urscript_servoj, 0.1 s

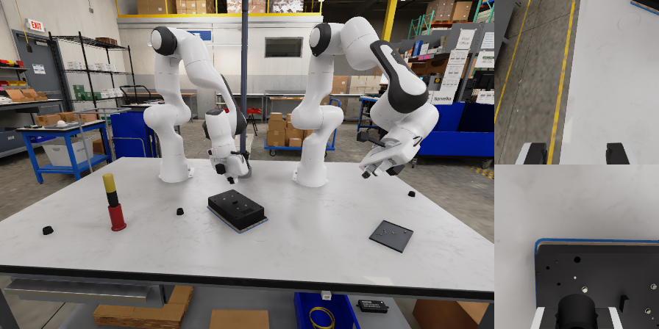R joints 64 5 -7 155 39 12 -116, 312 -19 111, 0 22 -98, 70 70 15, 25. L joints -16 -4 -7 145 71 57 9, 524 427 237, 43 -69 -59, -86 -11 -50, 44. Camera 1169 94 487, -94 -6 -34, -6 100 1
servoj([1.1199, 0.0887, -0.1147, 2.7112, 0.6845, 0.2055, -2.0285]) # right
rq_move(174) # right
servoj([-0.2814, -0.0612, -0.1211, 2.5272, 1.2397, 0.9950, 0.1547]) # left
rq_move(116) # left

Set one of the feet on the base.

servoj([1.3136, 0.1345, -0.2998, 2.7225, 0.3420, 0.2359, -1.9239]) # right
rq_move(254) # right
servoj([-0.3186, -0.0659, -0.1532, 2.5366, 1.1722, 0.9158, 0.1095]) # left
